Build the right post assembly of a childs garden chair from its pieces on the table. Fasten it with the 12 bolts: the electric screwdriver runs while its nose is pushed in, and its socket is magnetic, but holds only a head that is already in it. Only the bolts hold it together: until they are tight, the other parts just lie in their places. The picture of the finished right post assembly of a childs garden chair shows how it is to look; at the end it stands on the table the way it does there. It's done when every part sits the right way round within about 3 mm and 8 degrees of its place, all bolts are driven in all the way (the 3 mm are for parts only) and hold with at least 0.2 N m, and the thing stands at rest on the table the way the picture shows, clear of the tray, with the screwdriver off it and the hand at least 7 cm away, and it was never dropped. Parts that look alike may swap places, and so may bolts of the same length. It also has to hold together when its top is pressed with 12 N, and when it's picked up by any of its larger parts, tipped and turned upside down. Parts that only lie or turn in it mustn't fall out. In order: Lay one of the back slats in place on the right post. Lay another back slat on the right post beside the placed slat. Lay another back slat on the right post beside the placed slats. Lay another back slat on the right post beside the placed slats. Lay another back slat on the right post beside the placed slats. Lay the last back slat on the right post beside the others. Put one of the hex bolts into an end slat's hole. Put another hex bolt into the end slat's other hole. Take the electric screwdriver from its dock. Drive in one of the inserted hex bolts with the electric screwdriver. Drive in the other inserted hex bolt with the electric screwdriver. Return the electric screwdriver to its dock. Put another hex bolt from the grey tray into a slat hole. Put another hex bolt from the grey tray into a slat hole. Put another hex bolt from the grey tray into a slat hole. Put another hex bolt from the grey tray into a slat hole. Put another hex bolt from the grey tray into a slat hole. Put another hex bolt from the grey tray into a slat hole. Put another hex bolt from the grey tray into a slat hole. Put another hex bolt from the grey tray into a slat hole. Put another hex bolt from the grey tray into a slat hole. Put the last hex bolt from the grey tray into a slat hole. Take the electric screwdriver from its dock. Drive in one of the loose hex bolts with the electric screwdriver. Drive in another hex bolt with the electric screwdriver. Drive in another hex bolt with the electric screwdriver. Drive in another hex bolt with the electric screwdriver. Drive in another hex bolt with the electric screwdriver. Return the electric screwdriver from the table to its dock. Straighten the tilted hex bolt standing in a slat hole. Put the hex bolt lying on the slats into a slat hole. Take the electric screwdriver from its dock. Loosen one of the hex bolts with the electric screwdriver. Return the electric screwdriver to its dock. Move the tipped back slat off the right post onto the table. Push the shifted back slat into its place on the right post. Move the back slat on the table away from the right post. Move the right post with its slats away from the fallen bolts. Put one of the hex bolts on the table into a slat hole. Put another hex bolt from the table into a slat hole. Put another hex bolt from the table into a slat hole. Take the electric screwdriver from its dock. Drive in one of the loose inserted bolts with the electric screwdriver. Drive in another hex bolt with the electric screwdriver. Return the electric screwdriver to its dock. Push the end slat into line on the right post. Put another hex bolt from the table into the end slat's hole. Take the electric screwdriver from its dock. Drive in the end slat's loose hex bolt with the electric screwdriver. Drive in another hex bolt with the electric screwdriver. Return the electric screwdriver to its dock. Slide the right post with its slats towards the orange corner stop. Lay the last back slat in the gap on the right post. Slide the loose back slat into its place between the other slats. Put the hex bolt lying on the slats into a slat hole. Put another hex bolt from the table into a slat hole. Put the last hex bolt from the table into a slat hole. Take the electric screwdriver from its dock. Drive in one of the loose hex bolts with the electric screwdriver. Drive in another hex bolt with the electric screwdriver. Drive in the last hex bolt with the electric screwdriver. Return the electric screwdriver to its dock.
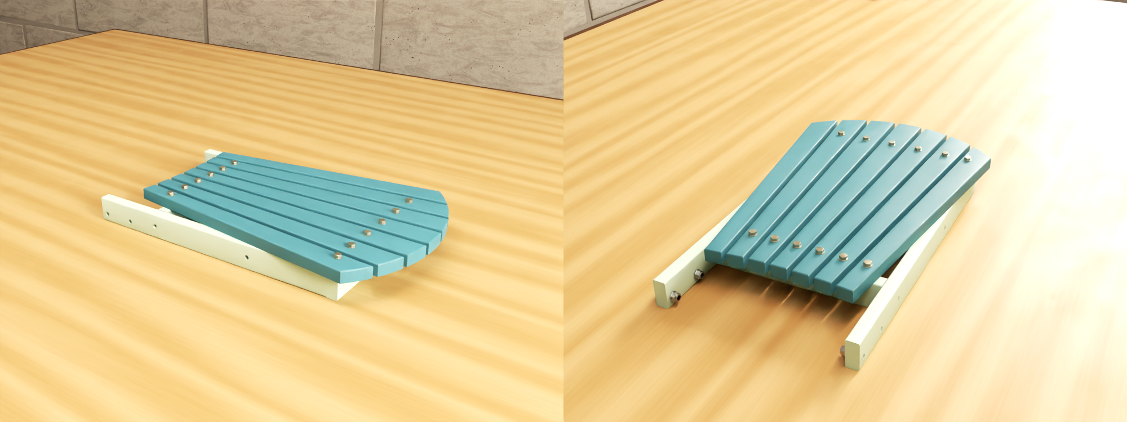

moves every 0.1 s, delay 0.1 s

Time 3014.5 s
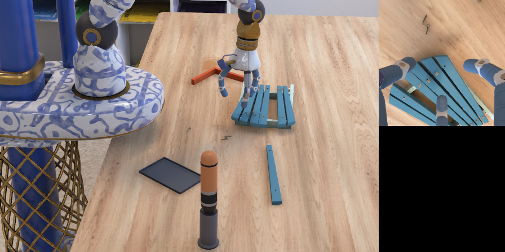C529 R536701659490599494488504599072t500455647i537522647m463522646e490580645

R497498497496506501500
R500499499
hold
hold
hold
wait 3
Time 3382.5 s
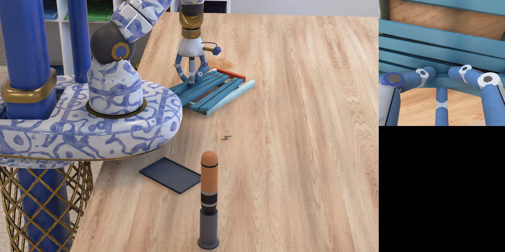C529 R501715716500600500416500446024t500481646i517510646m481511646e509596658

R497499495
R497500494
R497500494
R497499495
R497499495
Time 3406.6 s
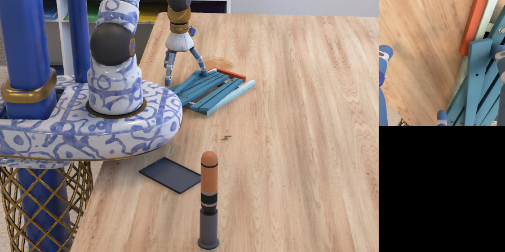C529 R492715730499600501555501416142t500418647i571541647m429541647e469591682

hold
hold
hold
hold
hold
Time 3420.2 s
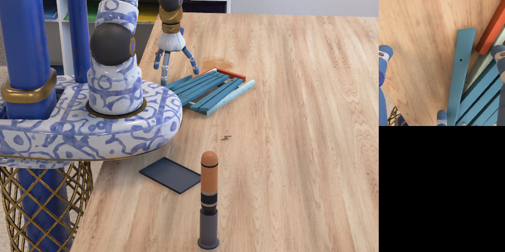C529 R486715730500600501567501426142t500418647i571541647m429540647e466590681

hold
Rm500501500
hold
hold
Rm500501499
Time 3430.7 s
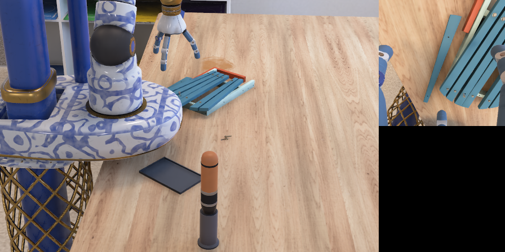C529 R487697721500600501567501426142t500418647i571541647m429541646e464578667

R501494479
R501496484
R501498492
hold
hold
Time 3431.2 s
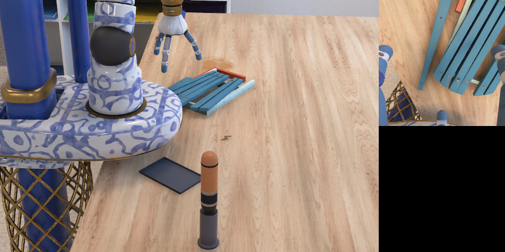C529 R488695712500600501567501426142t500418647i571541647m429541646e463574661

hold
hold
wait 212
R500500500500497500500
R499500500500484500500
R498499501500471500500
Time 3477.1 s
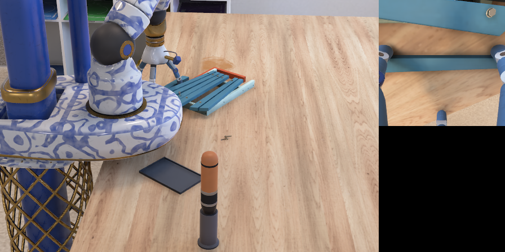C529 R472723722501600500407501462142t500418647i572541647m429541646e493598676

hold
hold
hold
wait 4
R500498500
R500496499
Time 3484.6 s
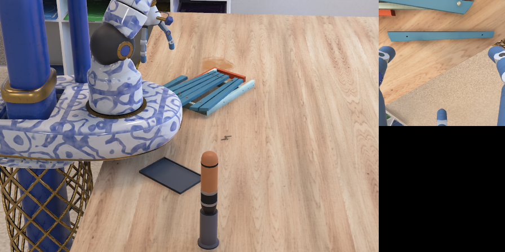C529 R467692725501600500407501462139t500422647i567539647m433539647e488582661

R506500495t500509500i494496500m507496500
R506500494500499500500t500507500i491495500m509495500
R506500494t500506500i491494500m510494500
R507500495t500506500i491495500m510494500
R507500495t500506500i491495500m510494500
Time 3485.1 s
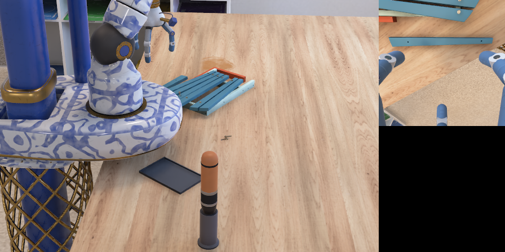C529 R471692722501600500408501462110t500436647i555531647m446531647e489581659

R506500495t500506500i490495500m509495500
R505500495500499500500t500507500i490494500m510494500
R505500496t500507500i490494500m509495500
R505500497t500508500i490494500m510494500
R505500497t500508500i490494500m509495500
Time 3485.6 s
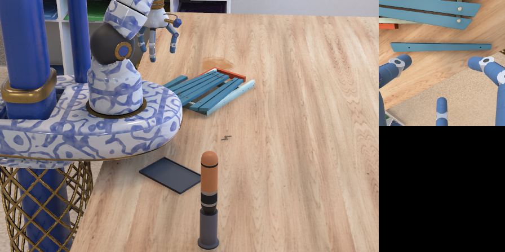C529 R474692720501600500408501461081t500446647i540523647m461523647e490581657

R504500496t500508500i495497500m504497500
R504500496t500511500i495497500m505497500
Rt500512500i496498500
Rt500505499i492495498m508496498
Rt500512496i482490494m518490494
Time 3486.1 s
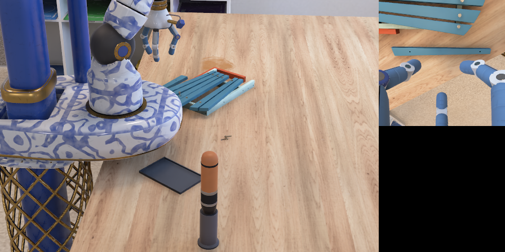C529 R476692719501600500408501461057t500462647i531518647m469518647e491580655

Rt500503500i501500500m499500500
hold
Ri509505503m491505503
Rt500499500
Ri501501500
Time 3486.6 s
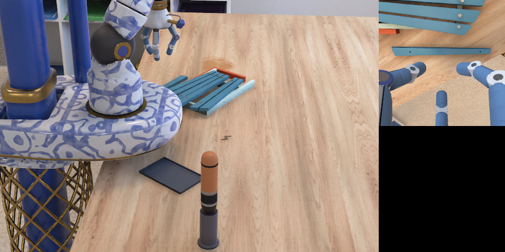C529 R476692719501600500408501461053t500465647i530517647m470517647e491581656

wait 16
R501502499
R501510499
R501519499
R501528499500501501500
R502534499501501501500
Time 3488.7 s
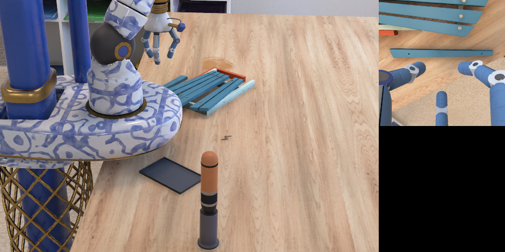C529 R476698718500600500408500461053t500465646i530517647m470517647e493584659

R502537499
R502535499501501500500
R501531499
R501527499
R501522499
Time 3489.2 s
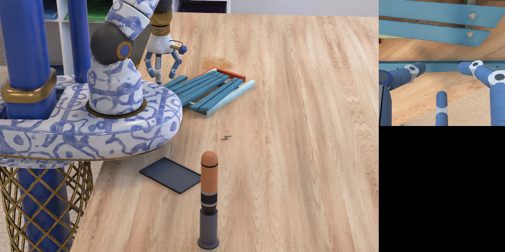C529 R477716718499600501407500462053t500465646i530517647m470517647e496592668

R500518499
R500514500
R500510500
R500505500
hold
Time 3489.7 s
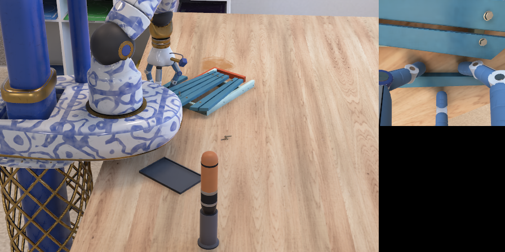C529 R477723718499600501407500462053t500465646i530517646m470517647e496596672

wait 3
Rm499501500
Rt500504500i497498501m504498500
Rt500510500i492495500m509495500
Rt500512500i490494500m511494500
Rt500512500i490494500m511494500
Rt500505500i490494500m505497500
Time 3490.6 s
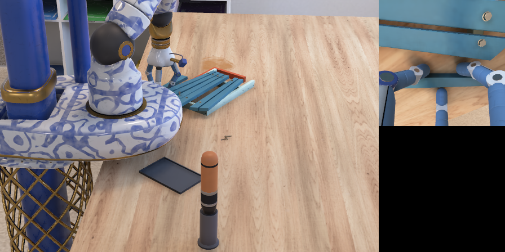C529 R477723718500600501407500462035t500475646i524514646m479512647e496596672

Rt500505500i496498500m504497500
Rt500499500i496498500m500500499
Rt500503499i497499499m505497498
Rt500504498i496498498m506496497
hold
Ri497499499
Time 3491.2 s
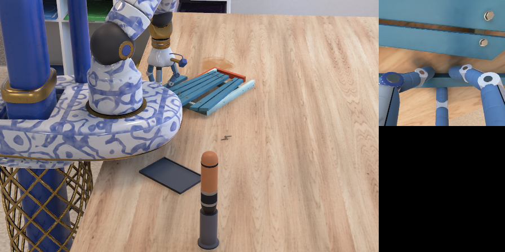C529 R477724718500600501407500462026t500479646i518510646m482511647e496596672

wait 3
R500500499i497501499
R500499500
R500498500m505496498
R500495500
R500490499
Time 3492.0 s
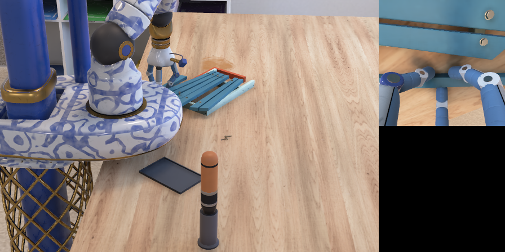C529 R477723718500600501407500462025t500480646i517509646m481511647e496596671

R501483499
R501473500
R504466500
R510462500
R519465500500498500500
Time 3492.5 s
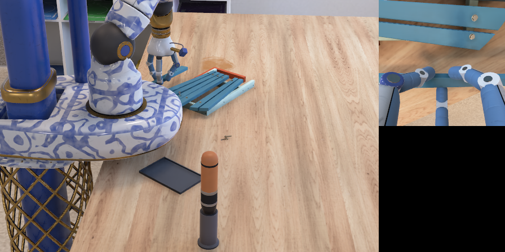C529 R478711718500600501407500462025t500480646i517510646m481511647e496588662

R528477500499494500500
R534489499499491500500i497499499m506497498
R535497499499490500500
R531501499500491499500
R526504499500493499500
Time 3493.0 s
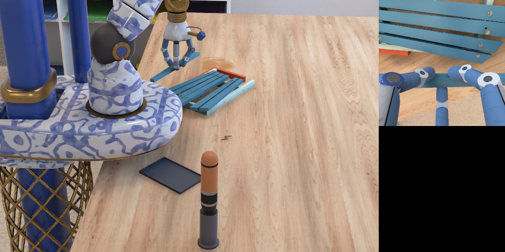C529 R493702718500600500413500451025t500480646i517509646m482511647e503589655

R521505499500495499500
R515508500i497500499
R509509500
R503506500500500500500m505496497
hold
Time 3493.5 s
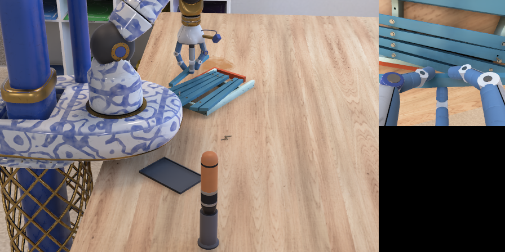C529 R502706719500600500416501446024t500480646i517509645m482511647e506592656

hold
Ri497501499m505496498
hold
hold
hold
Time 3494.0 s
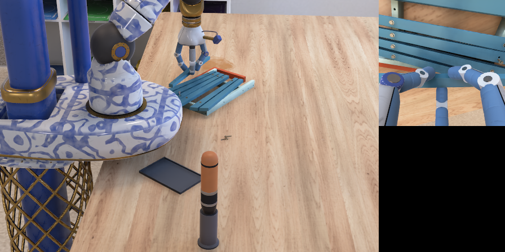C529 R502706719500600500416501446024t500480646i517509645m481511647e506592656

Ri498499500m506497498
hold
Ri498499499
Ri497500499
Rm505496498
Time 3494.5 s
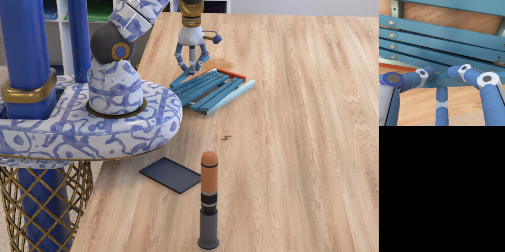C529 R502706719501600500416501446024t500480646i517508646m482511647e506592656

hold
hold
hold
Ri497501499
hold
hold
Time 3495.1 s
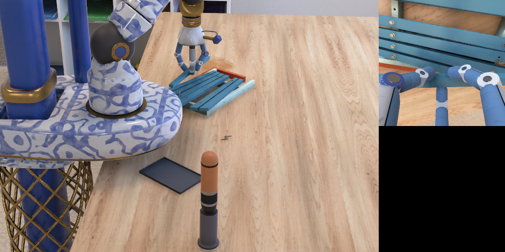C529 R502706719501600500416501446024t500480646i517509645m481511647e506592656

hold
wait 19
R501504500
R501510499
R500512499
R499510499
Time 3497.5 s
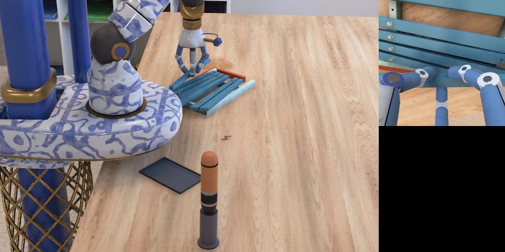C529 R502710719500600500416500446024t500480646i517509645m481511647e507594657

R499505500
hold
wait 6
Ri497501499
hold
hold
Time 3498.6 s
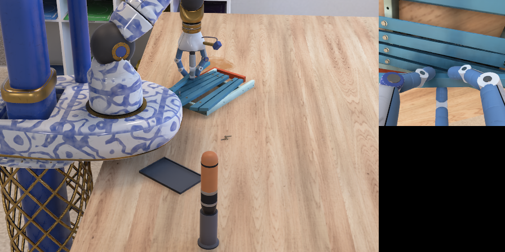C529 R502711719501600500416501446024t500480646i517509645m481511647e507595658

Ri498499500
hold
hold
Ri497500499
hold
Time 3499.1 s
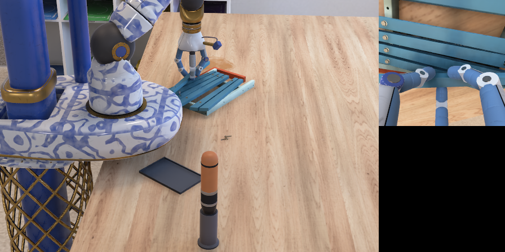C529 R502711719501600500416501446024t500480646i517508646m481511647e507595658

hold
hold
hold
Ri497501499
hold
hold
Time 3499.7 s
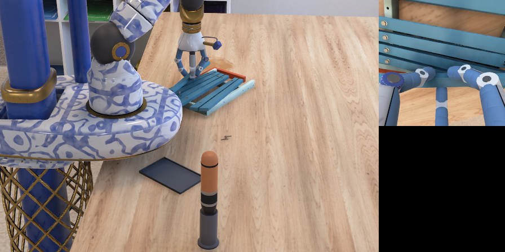C529 R502711719501600500416501446024t500480646i517509646m481511647e507595658

hold
hold
hold
hold
hold
hold
hold
hold
hold
hold
hold
hold
hold
hold
hold
hold
hold
hold
hold
hold
hold
hold
hold
Ri497501499
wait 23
R500501499
R500503499
R500504499500499500500i498500499
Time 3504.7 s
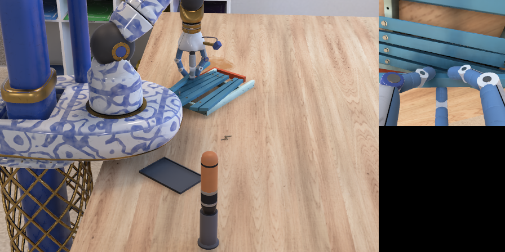C529 R502711718501600500416501446024t500480646i516509645m481511647e507595658

R500504500
R500504500
R500504500
R500503500
R500502500
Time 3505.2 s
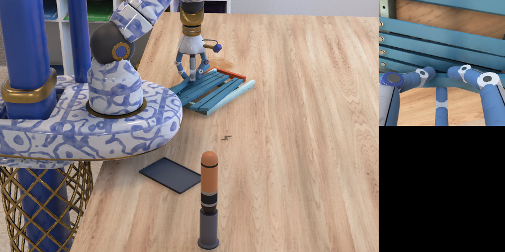C529 R502713718500600500416501445024t500480646i517509645m481511647e508596658

R500502500
R500502500
hold
R500501499
hold
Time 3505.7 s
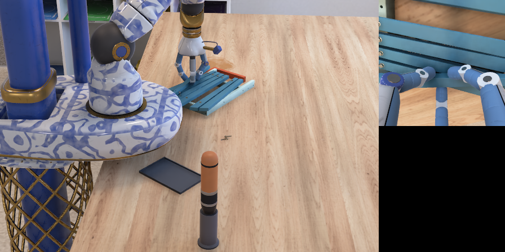C529 R502715718500600500416501445024t500480646i517509645m481511647e508597659

R500500500
Rm506497498
hold
hold
hold
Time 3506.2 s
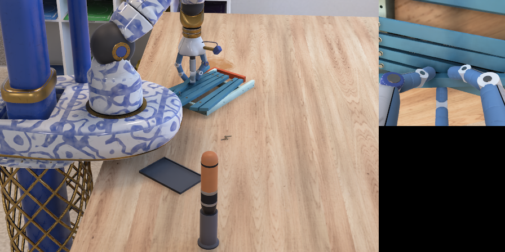C529 R502715718500600500416501445024t500481646i517509645m481511647e508597659

hold
hold
hold
hold
hold
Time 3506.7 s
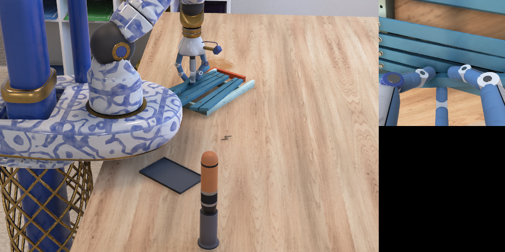C529 R502715718500600500416501445024t500481646i517509645m481511647e508597659

hold
hold
hold
Ri497501500
hold
hold
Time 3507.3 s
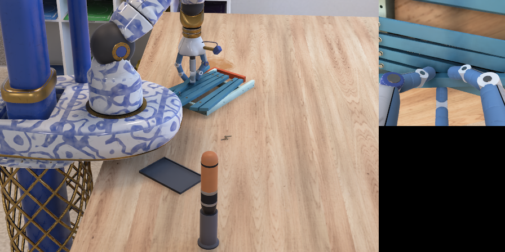C529 R502715718500600500416501445024t500480646i517509646m481511647e508597659

Ri497501499
hold
hold
hold
Rm505496498
hold
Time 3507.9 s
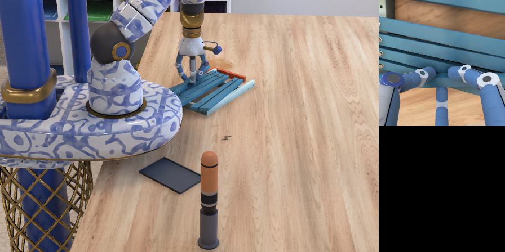C529 R502715718500600500416501445024t500481646i517509646m481511647e508597659

hold
hold
hold
hold
hold
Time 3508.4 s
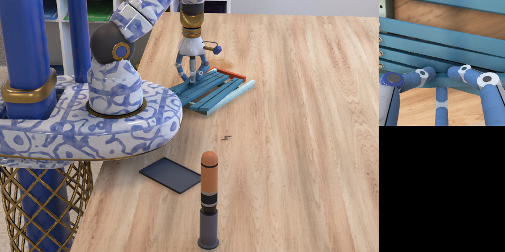C529 R502715718500600500416501445024t500480646i517509646m481511647e508597659

hold
hold
hold
hold
hold
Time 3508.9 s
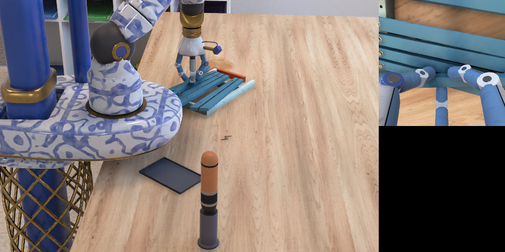C529 R502715718500600500416501445024t500480646i517509646m481511647e508597659

hold
hold
hold
hold
hold
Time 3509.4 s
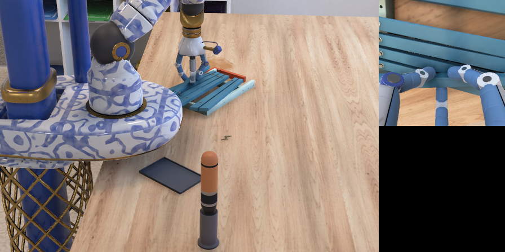C529 R502715718500600500416501445024t500481646i517509646m481511647e508597659

Ri496501499
hold
hold
Ri497501499
hold
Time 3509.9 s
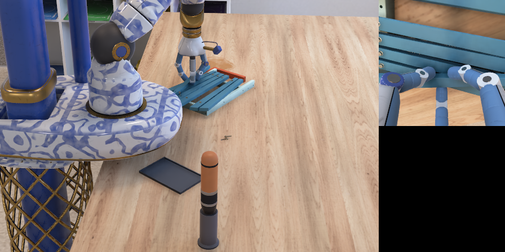C529 R502715718500600500416501445024t500481646i517509646m481511647e508597659

hold
hold
hold
hold
hold
